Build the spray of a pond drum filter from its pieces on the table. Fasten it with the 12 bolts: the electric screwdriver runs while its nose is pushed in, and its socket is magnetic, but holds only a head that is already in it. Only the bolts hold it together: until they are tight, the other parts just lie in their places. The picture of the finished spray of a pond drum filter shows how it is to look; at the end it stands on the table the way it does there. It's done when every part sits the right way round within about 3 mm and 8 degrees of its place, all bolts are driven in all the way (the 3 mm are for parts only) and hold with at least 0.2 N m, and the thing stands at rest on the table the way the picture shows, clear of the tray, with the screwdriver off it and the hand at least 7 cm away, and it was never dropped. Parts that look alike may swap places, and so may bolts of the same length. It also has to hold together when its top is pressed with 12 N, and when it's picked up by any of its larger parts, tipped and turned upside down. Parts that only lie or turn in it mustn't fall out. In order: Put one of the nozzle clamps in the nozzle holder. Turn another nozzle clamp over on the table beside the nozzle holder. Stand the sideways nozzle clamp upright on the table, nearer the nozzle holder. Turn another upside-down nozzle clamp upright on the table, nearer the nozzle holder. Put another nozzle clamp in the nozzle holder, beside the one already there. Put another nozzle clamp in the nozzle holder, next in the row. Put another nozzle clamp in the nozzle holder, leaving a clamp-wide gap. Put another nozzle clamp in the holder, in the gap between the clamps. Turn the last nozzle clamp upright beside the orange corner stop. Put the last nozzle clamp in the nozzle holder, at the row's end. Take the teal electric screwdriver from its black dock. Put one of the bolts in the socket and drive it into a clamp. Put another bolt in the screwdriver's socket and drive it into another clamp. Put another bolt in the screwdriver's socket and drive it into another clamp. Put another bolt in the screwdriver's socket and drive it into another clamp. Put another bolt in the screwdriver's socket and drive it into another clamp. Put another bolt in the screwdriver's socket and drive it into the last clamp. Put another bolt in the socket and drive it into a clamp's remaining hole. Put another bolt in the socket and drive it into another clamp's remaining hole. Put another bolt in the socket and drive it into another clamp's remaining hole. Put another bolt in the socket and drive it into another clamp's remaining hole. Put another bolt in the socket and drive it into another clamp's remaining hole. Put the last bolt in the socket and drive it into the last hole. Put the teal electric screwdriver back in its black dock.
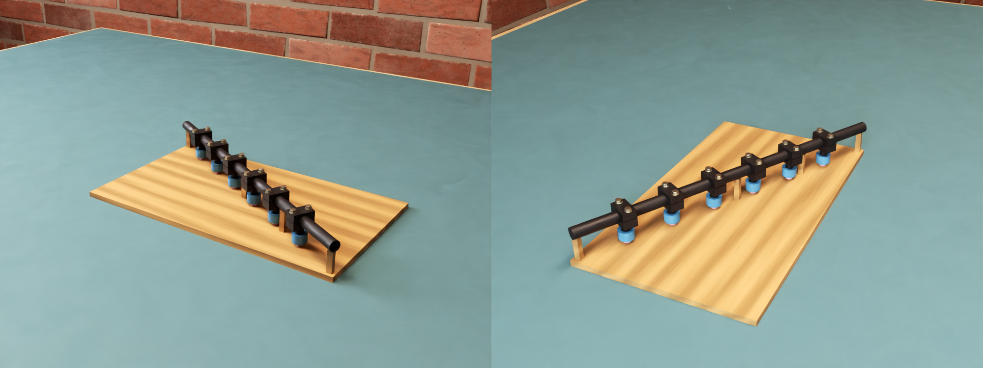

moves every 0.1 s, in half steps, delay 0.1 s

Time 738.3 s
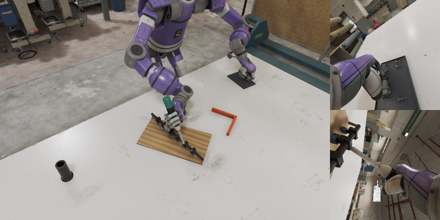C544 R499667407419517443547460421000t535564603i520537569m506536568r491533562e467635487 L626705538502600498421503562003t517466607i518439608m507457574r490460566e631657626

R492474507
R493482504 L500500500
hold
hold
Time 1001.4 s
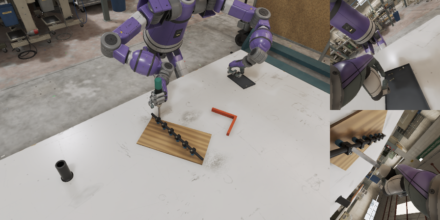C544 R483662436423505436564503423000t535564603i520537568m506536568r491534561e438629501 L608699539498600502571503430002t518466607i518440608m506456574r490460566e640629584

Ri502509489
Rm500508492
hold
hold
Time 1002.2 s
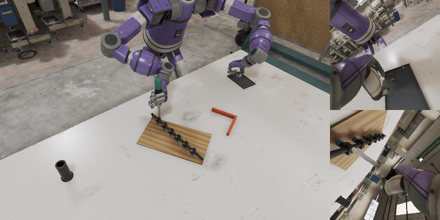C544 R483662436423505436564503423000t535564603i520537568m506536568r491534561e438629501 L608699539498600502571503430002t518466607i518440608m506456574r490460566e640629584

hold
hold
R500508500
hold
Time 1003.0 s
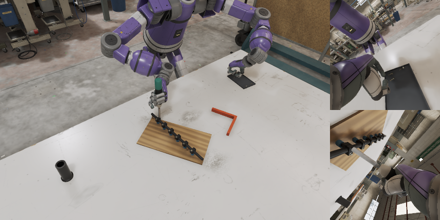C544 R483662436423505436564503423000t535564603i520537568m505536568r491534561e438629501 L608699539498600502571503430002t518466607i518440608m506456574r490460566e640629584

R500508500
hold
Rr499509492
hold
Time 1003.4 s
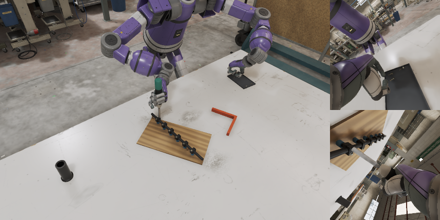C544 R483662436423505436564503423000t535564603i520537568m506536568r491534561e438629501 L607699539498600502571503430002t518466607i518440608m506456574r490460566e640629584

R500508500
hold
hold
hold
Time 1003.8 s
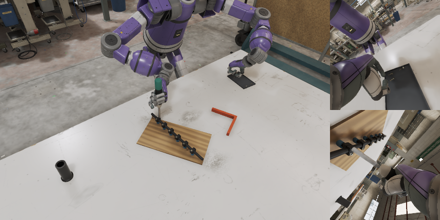C544 R483663436423505436564503423000t535564603i520537568m506536568r490534561e438629501 L607699539498600502571503430002t518466607i518440608m506456574r490460566e640629584

R500508500
hold
Rm500508492
R499508498
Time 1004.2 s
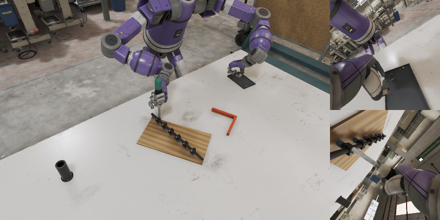C544 R483663436423505436564503423000t535564603i520537568m506536568r490534561e438629501 L608699539498600502571503430002t518466607i518440608m506456574r490460566e640629584

hold
R500508500
hold
hold
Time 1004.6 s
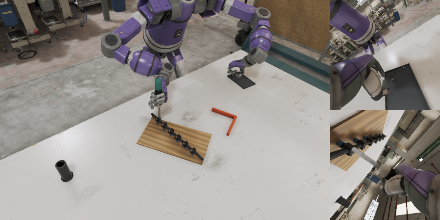C544 R483663436423505436564503423000t535564603i520537568m506537568r490534561e438629501 L607699539498600502571503430002t518466607i518440608m506456574r490460566e640629584

hold
R500508500
Rm499507492
Ri501509489
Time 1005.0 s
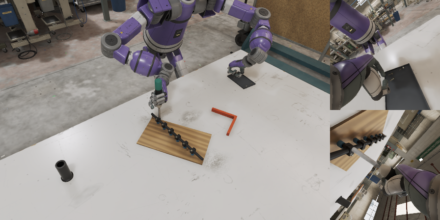C544 R483663436423505436564503423000t535564603i520538568m506537568r490534562e438629501 L607699539498600502571503430002t518466607i518440608m506456574r490460566e640629584

hold
hold
Rr500509491
Rm500507492
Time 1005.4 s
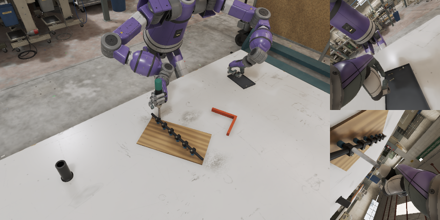C544 R483663436423505436564503423000t535564603i520537568m505537568r490534561e438629501 L608699539498600502571503430002t518466607i518440608m506456574r490460566e640629584

hold
Rm501507492
hold
hold
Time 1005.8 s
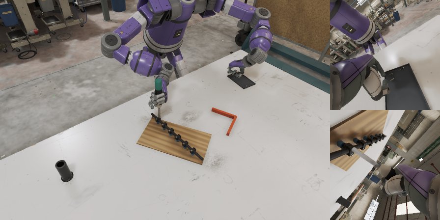C544 R483663436423505436564503423000t535564603i520537568m506536568r491534561e438629501 L607699539498600502571503430002t518466607i518440608m506456574r490460566e640629584

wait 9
Rr499509491
Rm500507492
hold
hold
hold
Rr499509492
hold
hold
hold
hold
hold
hold
Rm499507492
hold
hold
hold
hold
Rm500507492r500509492
hold
Rm501507492
hold
hold
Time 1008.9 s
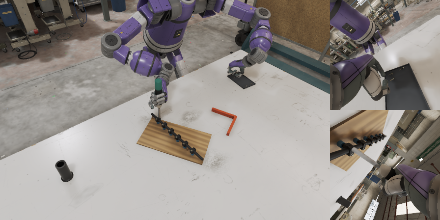C544 R483663436423505437564503423000t535564603i520537568m505536568r491534561e438629501 L607699539498600502571503430002t518466607i518440608m506456574r490460566e640629584

hold
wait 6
R499508496501500502500i501509488 L502504501500498500500
R498508492506500500500 L505506503500496500500
R497508482516500497500 L508512506500492500500
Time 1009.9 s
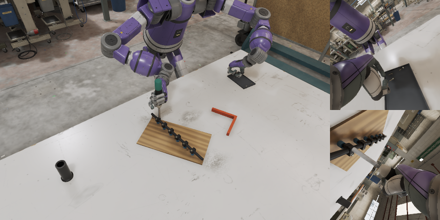C544 R483663436423506436564504423000t535564603i520537568m506536568r491534561e438629501 L608699539498600502572502431002t518466607i518440608m506456574r490460566e640630585

R494510475526500496500 L509518508500486500500
R494514468532502494500 L509520508500486500500
R494518466534500494500 L507520504500492500500
R494520468532500494500 L505516503500496500500
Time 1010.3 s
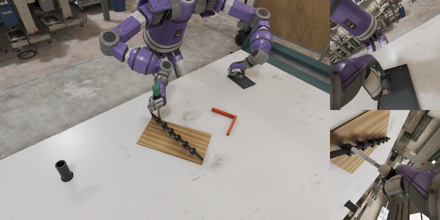C544 R482666430423522440564516424000t535564603i520537568m506536568r491534561e437626501 L610703541498600501578502437002t518466607i518440608m506456574r490460566e641631588

R496518472530500495500 L501512502
R497512478524500495500i502509489 L500506500
R500502485512498498500r499509492
R501490489504498499500m499507492
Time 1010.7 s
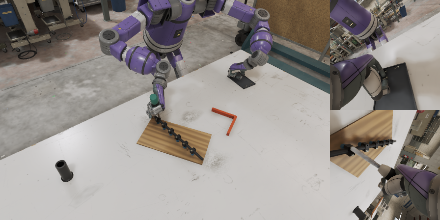C544 R480669425424536446564528429000t535564603i520537568m506536568r491534561e437625500 L610705541498600502578503438002t518466607i518440608m506456574r490460566e641632588

R498476488
R496470487
R496474489i501509489
R498484492
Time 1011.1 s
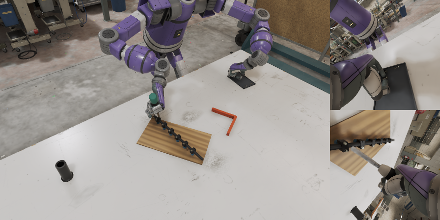C544 R480665422424536445565529429000t535564603i520537568m505536568r491534561e437623500 L610705541498600502578502438002t518466607i518440608m506456574r490460566e641632588

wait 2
Rm500507492
hold
Ri501509489
L500502500
hold
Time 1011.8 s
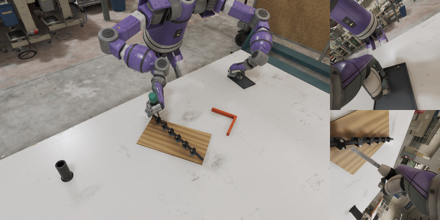C544 R480664422424536445565529429000t535564603i520537568m505536568r491534561e437623500 L610705541498600502578502438002t518466607i518440608m506456574r490460566e641632588

L500504500
hold
hold
Rm501508492 L501504502
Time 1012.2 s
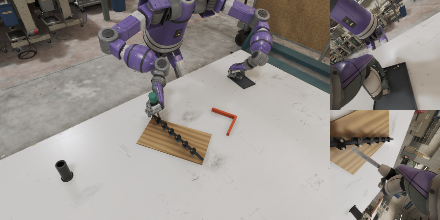C544 R480664422424536445565529429000t535564603i520537568m505536568r491534561e437623500 L610705541498600502578502438002t518466607i518440608m506456574r490460566e641632588

hold
hold
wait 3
Rm499507492
Lt500497499i500502499m500500499r500500499
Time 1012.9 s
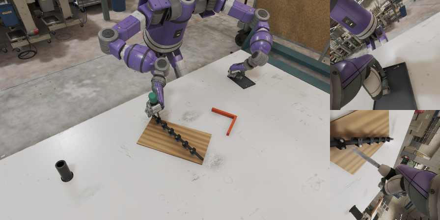C544 R480664422424536445565529429000t535564603i520537568m506536568r491534561e437623500 L610705541498600502578503438002t518466606i518440608m506456574r490460566e641632588

Lt500495498i501505498m500500497r500500497
Lt500494498i501505498
Lm500500497r500500497
Ri500509489 L500500500m500500497r500500497
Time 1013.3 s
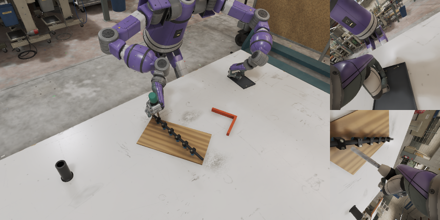C544 R480664422424536445565529429000t535564603i520537568m505536568r491534561e437623500 L610705541498600502578503438000t518461605i519445606m507456571r490460563e641632588

Li500502500m500500497r500500497
Lt500498499m500500497r500500497
Ri501509489 Lt500499500m500500497r500499497
Lm500500497
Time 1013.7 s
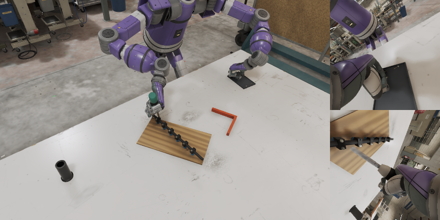C544 R480664422424536445565529429000t535564603i519537568m505536568r491534561e437623500 L610705541498600502578503438000t518460605i519446606m507456567r490460559e641632588

Li500500501m500499498r500498499
Lt500502501i499498502m500500501r500499502
Lm500500504r500500504
L502504499t500501500i500499500m500500502r500501502
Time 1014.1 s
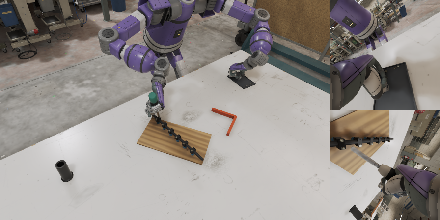C544 R480664422424536445565529429000t535564603i520537568m505536568r491534561e437623500 L610705541498600502578502438000t518461605i519445607m507456566r490458559e641632588

L505504496t500499500i500501499m500500499r500500498
Rm501508492 L507506496t500498499
L509506495m500500498
Ri502509489 L509506495
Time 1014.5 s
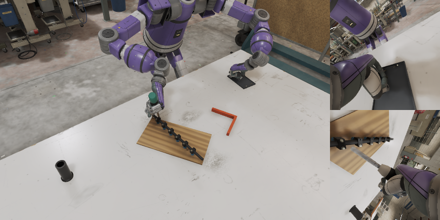C544 R480664422424536445565529429000t535564603i520537568m506536568r491534561e437623500 L611706540498600502578503438000t518460605i519446606m507456566r490458558e641633587

L508504493
L508504493
hold
Rm499508492 Li500501501
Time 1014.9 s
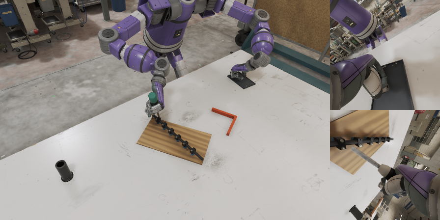C544 R480664422424536445565529429000t535564603i520537568m506536568r491534561e437623500 L612706539498600502578503438000t518460605i519445606m507456565r490458558e640633587

Ri501509489r499510493 Lt500502502i500498502m500500505r500501505
Lt500500501i500500501m499500508r500501507
Lt500498499i500502500m500500504r500500504
Lt500497499m500500498r500499498
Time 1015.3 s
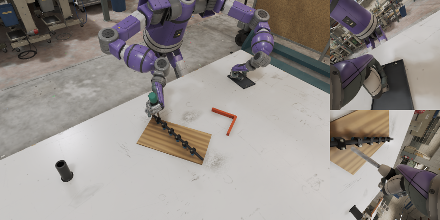C544 R480664422424536445565529429000t535564603i520537568m505537568r491534562e437623500 L613706539498600502578503438000t518460605i519445606m506456571r490460564e640633586

Lm500500497r500500497
Rr499509492 Li500503500m500500497r500500497
Lt501497498i501503499m500500497r500499497
Lm500500497r500499497
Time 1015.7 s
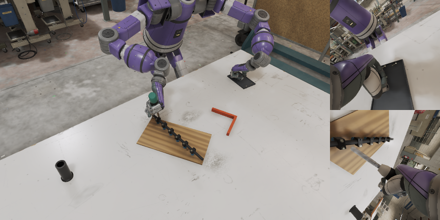C544 R480664422424536445565529429000t535564603i520537568m505537568r490534561e437623500 L613706539498600502578503438000t518459605i519446606m506456568r490459560e640633586

Lt501496498m500500497r500499497
Li500503499m500500497
Lm500499498r500499498
L502500501m500499498
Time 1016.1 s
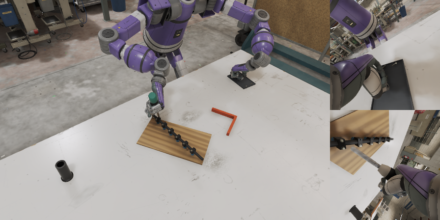C544 R480664422424536445565529429000t535564603i520537568m505537568r490534561e437623500 L613706539498600502578503438000t518459605i519446606m507456564r490458557e640633586

L500494500
Rm500507492 L500488500t500498499
L500484500m500500501
Ri500509489 L500480500t500497499i501504499
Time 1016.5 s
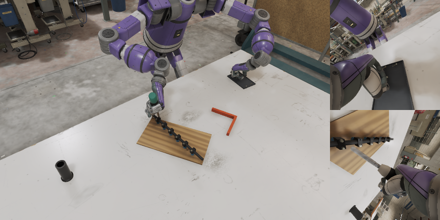C544 R480664421424536445565529429000t535564603i520537568m505537568r490534561e437623500 L613704539498600502578502438000t518459605i519446607m507455563r490457556e640632587

L498480501
L498486501
Ri501509489 Lt500495498m500500499
Li500504498
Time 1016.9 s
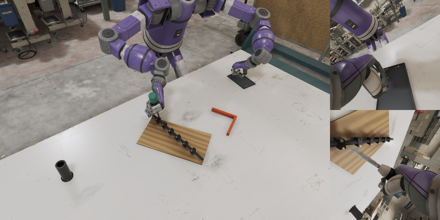C544 R480664422424536445565529429000t535564603i519537568m505537568r490534561e437623500 L612701539498600501578502438000t518459606i520447607m507455564r490457556e641631587

hold
Rm501507492 Li501504497
hold
Lt500496498
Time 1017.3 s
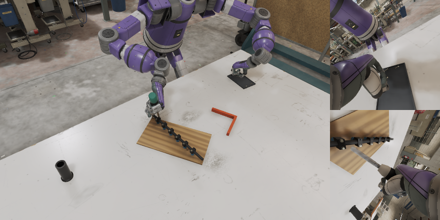C544 R480664422424536445565529429000t535564603i520537568m506537568r490534561e437623500 L613701539498600502578502438000t518459606i519446607m507455563r490457556e641631587

hold
hold
Rr500509491 Li500505497
Ri502509489m500507492
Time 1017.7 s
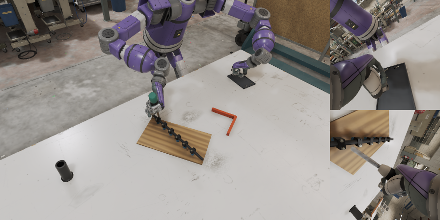C544 R480664422424536445565529429000t535564603i520537568m506537568r490534561e437623500 L613701539498600502578502438000t518459606i520446607m507455563r490457556e641631587

hold
hold
Rm499508492
L500496500
Rr499509492 L498492499502498499500
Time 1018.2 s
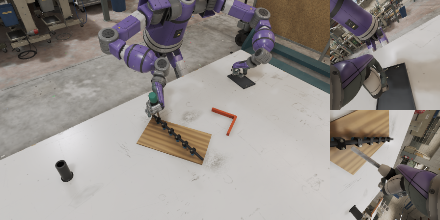C544 R480664422424536445565529429000t535564603i520537568m505536568r491534561e437623500 L612701539498600502578502438000t518459606i519446607m507455563r490457556e641631587

Ri501509489 L493490492502494501500
L489488485504488501500
L482486476507482502500
L479486471509480501500
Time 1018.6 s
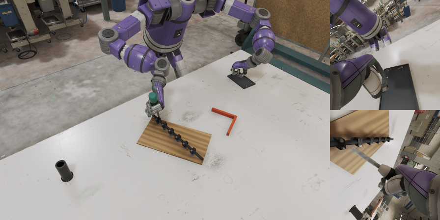C544 R480664422424536445565529429000t535564603i520537568m505536568r491534561e437623500 L611698537498600504582504443000t518459606i519446607m507455563r490457556e641630586

L475490466511476503500e488498468
L470490463513472502500
Rr499510493 L470490463513470502500
L470492465513472502500
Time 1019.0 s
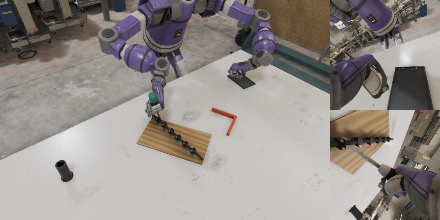C544 R480664421424536445565529429000t535564603i520537568m505536568r491534561e437623500 L605696530495599512591510460000t518459606i519446607m507455563r490457556e638630580

L470492463511472503500
L470492463511472501500
Ri500509489 L472492465513472500500
L472492465513472502500
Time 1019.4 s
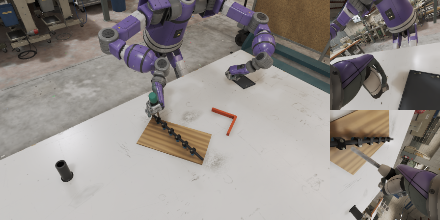C544 R480664422424536445565529429000t535564603i520537568m505537568r491534561e437623500 L598694522490598520597514480000t518459606i519446607m507455563r490457556e635632574

Rr499509492 L472490463511472503500
L472490465511472503500e490496480
Rm501507492 L472492465511472503500
Ri501509489 L472492465513472500500
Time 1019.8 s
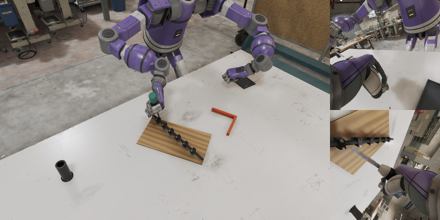C544 R480664422424536445565529429000t535564603i519537568m505537568r490534561e437623500 L592692515484595526599516502000t518459606i519446607m507455563r490457556e632633569

L471492467513472500500
L470492465511470503500
L472492465511472503500
L472492465511472503500
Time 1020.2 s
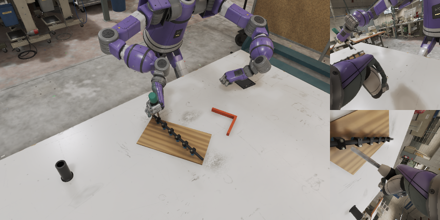C544 R480664422424536445565529429000t535564603i520537568m506536568r490534561e437623500 L586690508477592531596516525000t518459606i519446607m507455563r490457556e629633566

Ri502509489 L470492465511472503500
Rm500507492 L471496467513470502500e490496486
L473500466513472500500i501505496
L472502465511472501500
